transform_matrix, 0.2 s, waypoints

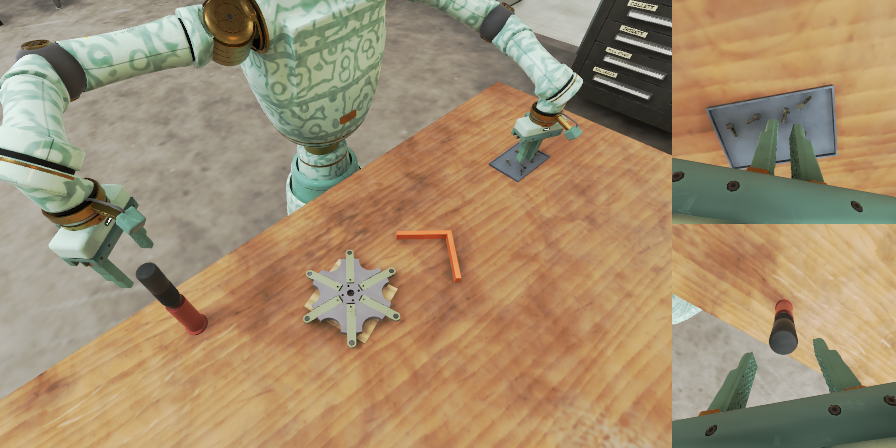R 352 -612 263, 0 -1 -100, 70 -71 0, 63. L 536 310 37, 0 0 -100, -43 -90 0, 15. Base. Camera 806 -522 712, -51 34 -79, 63 77 -7
right matrix: 0.710 0.704 -0.001 0.352 0.704 -0.710 -0.005 -0.612 -0.005 0.003 -1.000 0.263; gripper: 0.063
left matrix: 0.905 -0.426 -0.003 0.536 -0.426 -0.905 0.002 0.310 -0.004 0.000 -1.000 0.037; gripper: 0.015
base: 0.000 0.000 0.000

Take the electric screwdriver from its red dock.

right matrix: 0.704 0.710 -0.002 0.353 0.710 -0.704 -0.007 -0.612 -0.006 0.003 -1.000 0.260
left matrix: 0.905 -0.426 -0.003 0.536 -0.426 -0.905 0.002 0.310 -0.004 0.000 -1.000 0.036
base: 0.000 0.001 0.000
